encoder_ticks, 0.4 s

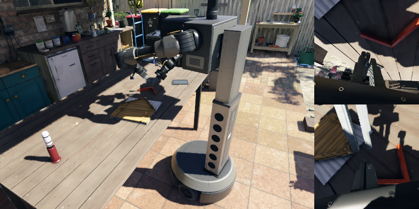R joints 65 23 -106 102 -13 -27 -105, 490 48 102, 32 69 -65, 91 -42 0, 2. L joints 73 26 -88 81 -64 17 30, 507 81 137, -25 -53 -81, 91 -42 0, 13. Torso joints 798. Base. Camera -474 1141 767, 56 -65 -51, -78 -63 -4
2783,2304,846,3210,1904,1741,848,2,2874,2339,1043,2971,1320,2243,2386,13,798,0,0,2048

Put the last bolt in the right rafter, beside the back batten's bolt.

2774,2297,846,3198,1917,1740,838,0,2874,2339,1043,2972,1320,2243,2386,13,798,0,0,2048
